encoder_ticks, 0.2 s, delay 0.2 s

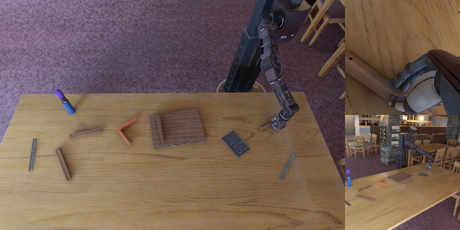R joints 81 26 -115 42 106 -64 4, 567 -235 23, -58 -10 -81, 80 13 -59, 14, tips 12 24 105, 20 49 106, 5 51 106, -9 34 51, -18 34 46. Torso joints 638. Base. Camera 1020 -1051 1180, -50 16 -85, 28 96 2
2965,2342,742,2522,3259,1321,2099,14,12,24,105,20,49,106,5,51,106,-9,34,51,-18,34,46,638,0,0,2048

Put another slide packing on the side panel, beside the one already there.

3031,2472,681,2808,3102,1555,2310,31,12,17,105,20,61,106,5,62,106,-9,33,53,-18,33,48,636,0,0,2048
